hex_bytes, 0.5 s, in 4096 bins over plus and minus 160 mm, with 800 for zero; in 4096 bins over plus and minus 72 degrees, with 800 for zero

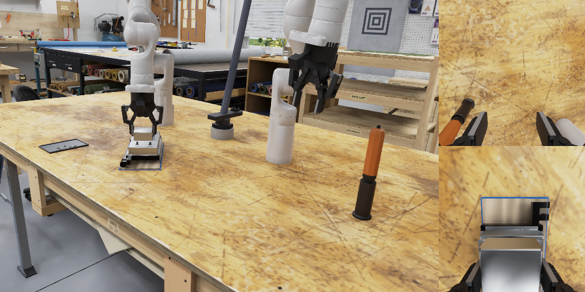R -241 331 1159, 0 100 0, -99 0 -11, 62. L 224 155 864, -9 99 9, -64 -13 76, 59. Camera 1203, 1 31 95, 100 -5 0

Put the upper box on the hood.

7FB8058008008008006454723B273C8847E68F04EB
